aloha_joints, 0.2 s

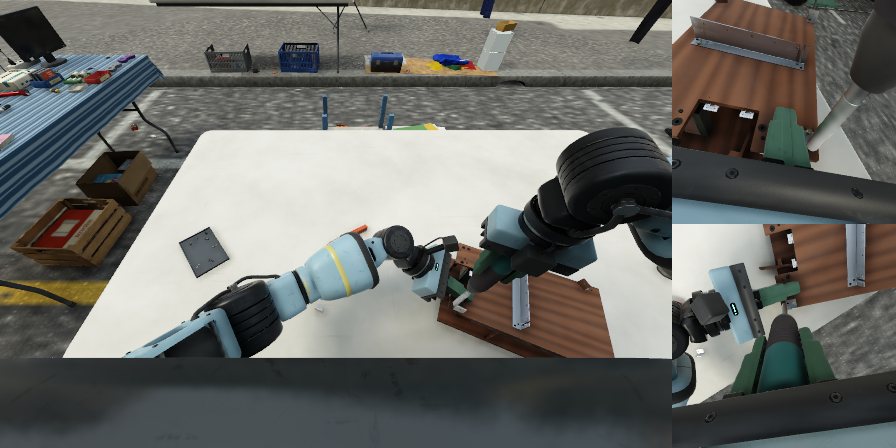R joints 102 66 -77 137 -90 95 -85, 342 -261 248, 4 1 -100, -40 -92 -2, 32. L joints 64 -14 -67 56 94 -56 107, 360 -286 94, -37 -82 -45, -91 41 0, 0. Torso joints 460. Base. Camera 155 1 610, 62 0 -78, 0 -100 0
[1.124, -0.247, -1.173, 0.978, 1.640, -0.982, 1.865, 0.00, 1.772, 1.143, -1.337, 2.389, -1.564, 1.661, -1.488, 0.29, 0.460, 0.000, 0.000, 0.000]

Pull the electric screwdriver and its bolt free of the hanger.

[1.125, -0.250, -1.184, 0.961, 1.629, -0.983, 1.867, 0.00, 1.781, 1.141, -1.329, 2.385, -1.551, 1.669, -1.488, 0.00, 0.459, 0.000, 0.000, 0.000]
